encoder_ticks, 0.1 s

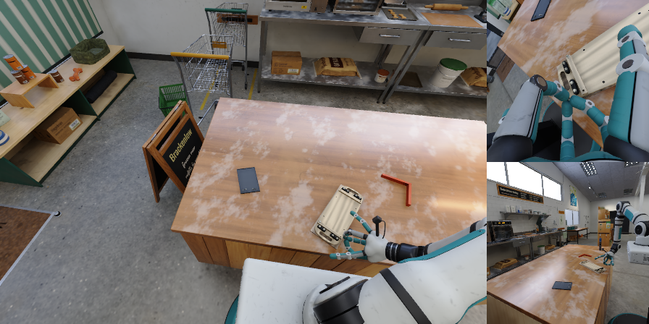R joints 58 51 123 57 55 6, 353 -151 64, 38 69 -62, -29 -54 -79, 5, tips 0 -10 132, 103 -33 137, 7 8 132, -7 8 132, -104 -33 136. Torso joints 720. Base. Camera 15 195 900, 62 9 -78, 15 -99 0
2713,2628,3450,2693,2673,2115,5,0,-10,132,103,-33,137,7,8,132,-7,8,132,-104,-33,136,720,0,0,2048

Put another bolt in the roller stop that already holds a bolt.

2678,2640,3433,2722,2673,2124,4,0,-10,131,102,-33,138,5,8,131,-6,7,131,-103,-33,137,720,0,0,2048
